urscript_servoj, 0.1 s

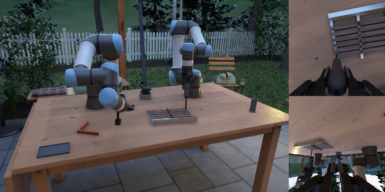R joints -11 40 65 48 74 10, 604 -320 178, -74 43 -52, -51 -86 0, 11. L joints 19 -17 129 114 91 -1, 348 187 185, 4 2 -100, -33 -94 -3, 34. Camera 1639 -570 612, -90 31 -32, 32 95 1
servoj([-0.1924, 0.7048, 1.1277, 0.8329, 1.2902, 0.1778]) # right
rq_move(222) # right
servoj([0.3245, -0.2958, 2.2531, 1.9949, 1.5919, -0.0152]) # left
rq_move(153) # left

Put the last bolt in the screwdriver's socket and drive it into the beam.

rq_move(224) # right
servoj([0.4100, -0.2588, 2.2300, 1.9985, 1.6674, 0.0681]) # left
rq_move(182) # left
